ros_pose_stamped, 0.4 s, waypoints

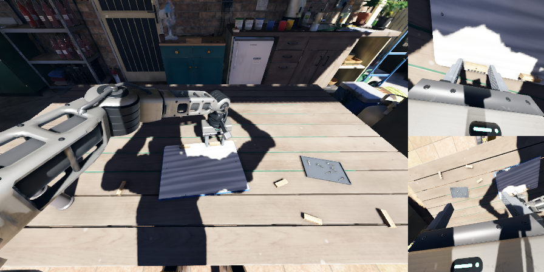R 280 -290 436, 0 0 -100, 0 100 0, 110. L 504 -40 20, 0 0 -100, -13 99 0, 58. Base. Head 1 47. Camera 119 1 479, 68 1 -73, 2 -100 0
right_pose: {position: {x: 0.2801, y: -0.2901, z: 0.4364}, orientation: {x: 0.000, y: 1.000, z: 0.000, w: 0.002}}
right_gripper: {position: 0.1100}
left_pose: {position: {x: 0.5044, y: -0.0400, z: 0.0202}, orientation: {x: 0.063, y: -0.998, z: 0.000, w: 0.002}}
left_gripper: {position: 0.0583}
base: {forward: 0.0000, left: 0.0000, turn_left: 0.000}
head: {pan: 0.016, tilt: 0.821}

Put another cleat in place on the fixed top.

right_pose: {position: {x: 0.2806, y: -0.2899, z: 0.4363}, orientation: {x: 0.000, y: 1.000, z: 0.000, w: 0.002}}
left_pose: {position: {x: 0.5037, y: -0.0372, z: 0.0319}, orientation: {x: 0.066, y: -0.998, z: -0.001, w: 0.003}}
base: {forward: 0.0000, left: 0.0001, turn_left: 0.000}
head: {pan: 0.016, tilt: 0.819}
